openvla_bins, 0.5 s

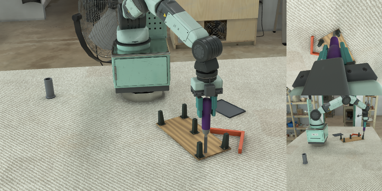R 211 56 1404, 5 91 42, -99 10 -11, 35. Camera 840, -4 -91 -42

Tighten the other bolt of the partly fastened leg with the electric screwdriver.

125 133 132 128 128 128 1
